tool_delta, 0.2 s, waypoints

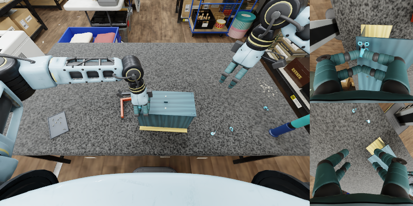R 290 347 329, 0 100 0, -70 0 -71, 56, tips 18 -36 131, 19 36 131, -19 36 131, -19 -36 131. L -46 493 267, 12 98 -14, 6 13 99, 0, tips 19 8 108, 19 -8 109, -19 -6 108, -19 6 107. Base. Head 0 58. Camera 1446, 0 85 53, 100 0 0

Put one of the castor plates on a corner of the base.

R500500500500500500501t500500500i500500500m500500500r500500500 L501500504501499499499t500496497i500505497m500504498r500497498 B500500500
